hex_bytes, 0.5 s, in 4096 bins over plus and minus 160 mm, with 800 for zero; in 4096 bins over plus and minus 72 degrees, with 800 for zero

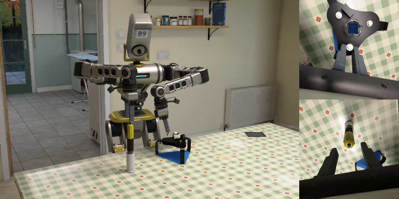R -91 431 1508, 1 100 0, -37 0 93, 50. L 96 552 1696, 25 97 -1, -5 0 -100, 14. Base. Camera 703, 0 23 97, 100 0 0

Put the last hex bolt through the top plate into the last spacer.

8008008008008008008CA7F2805827802804807FEE800800800
